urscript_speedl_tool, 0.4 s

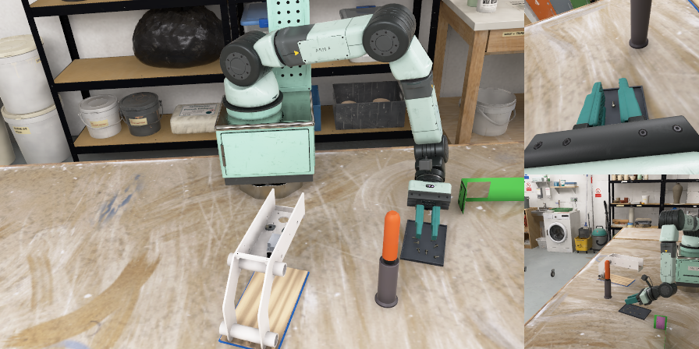R 320 760 901, -24 48 -84, -96 0 27, 23. Camera 1579, -4 54 84, 100 8 0

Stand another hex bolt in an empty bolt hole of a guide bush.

speedl(in_tool([-0.041, -0.007, 0.018, 0.07, 0.02, -0.04]), a=5)
rq_move(192)
